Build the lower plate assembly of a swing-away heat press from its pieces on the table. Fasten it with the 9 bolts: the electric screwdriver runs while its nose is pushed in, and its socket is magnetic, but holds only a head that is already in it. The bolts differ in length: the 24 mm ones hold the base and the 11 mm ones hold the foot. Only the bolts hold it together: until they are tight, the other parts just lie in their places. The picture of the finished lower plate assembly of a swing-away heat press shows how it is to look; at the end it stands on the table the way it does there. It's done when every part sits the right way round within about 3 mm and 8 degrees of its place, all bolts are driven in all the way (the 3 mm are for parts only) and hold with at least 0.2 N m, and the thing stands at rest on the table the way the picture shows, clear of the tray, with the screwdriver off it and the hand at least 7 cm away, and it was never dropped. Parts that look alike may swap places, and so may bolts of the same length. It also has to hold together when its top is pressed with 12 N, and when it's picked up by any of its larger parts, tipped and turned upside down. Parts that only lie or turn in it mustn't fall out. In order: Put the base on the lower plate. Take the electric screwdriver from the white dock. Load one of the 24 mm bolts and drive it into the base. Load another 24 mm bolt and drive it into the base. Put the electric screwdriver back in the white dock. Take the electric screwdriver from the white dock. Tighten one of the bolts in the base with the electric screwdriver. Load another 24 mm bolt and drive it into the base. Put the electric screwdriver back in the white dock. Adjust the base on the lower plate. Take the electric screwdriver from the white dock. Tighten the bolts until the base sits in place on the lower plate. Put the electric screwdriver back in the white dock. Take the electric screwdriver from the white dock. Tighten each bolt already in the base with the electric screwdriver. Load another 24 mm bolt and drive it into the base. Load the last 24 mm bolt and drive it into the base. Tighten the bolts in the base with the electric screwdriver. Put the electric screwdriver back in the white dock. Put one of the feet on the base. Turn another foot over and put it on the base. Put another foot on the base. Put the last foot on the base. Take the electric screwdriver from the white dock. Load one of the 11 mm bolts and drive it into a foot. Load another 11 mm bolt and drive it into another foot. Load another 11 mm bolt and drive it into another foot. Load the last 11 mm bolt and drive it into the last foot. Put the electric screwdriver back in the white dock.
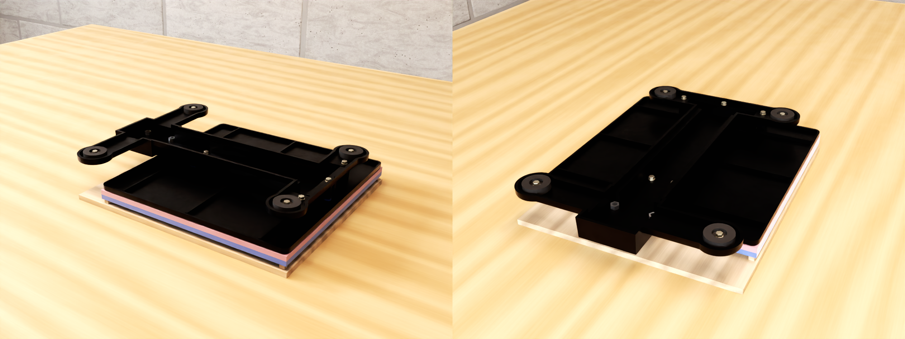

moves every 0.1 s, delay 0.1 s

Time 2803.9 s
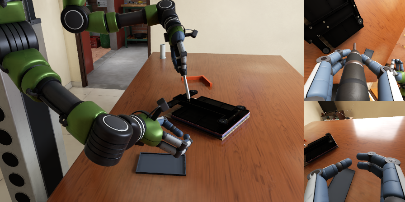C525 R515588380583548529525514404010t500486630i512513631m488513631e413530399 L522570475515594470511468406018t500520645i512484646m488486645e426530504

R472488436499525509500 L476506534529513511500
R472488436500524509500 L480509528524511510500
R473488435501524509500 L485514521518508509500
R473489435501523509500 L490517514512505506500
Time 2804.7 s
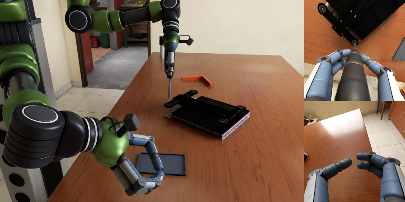C525 R499581340577563490475515404010t500486630i512513631m488513631e412530403 L514579487498600502498501400018t500520645i512484646m488486645e429530505

R486493467501511504500
R490495479500507503500
L499499500
R497499495
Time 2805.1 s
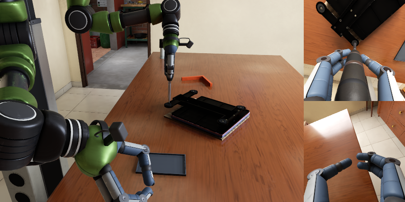C525 R495580332573566484465515407010t500486630i512513631m488513631e414530402 L514580487498600502498502400018t500520645i512484646m488486645e429530505

R498499498500501500500
hold
hold
hold
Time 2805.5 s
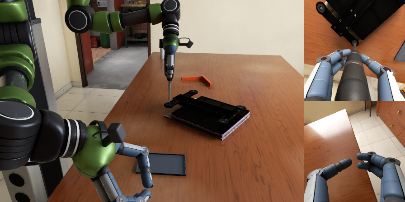C525 R495580331573566483465515408010t500486630i512513631m488513631e414530401 L514580487498600502498502400018t500520645i512484646m488486645e429530505

hold
hold
hold
hold
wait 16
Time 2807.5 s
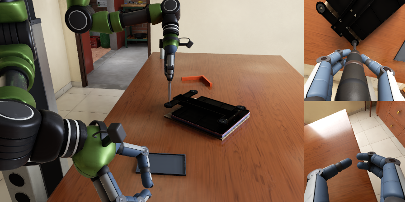C525 R495580331573566483465515408010t500486630i512513631m488513631e414530401 L514580487498600502498502400018t500520645i512484646m488486645e429530505

hold
hold
hold
hold
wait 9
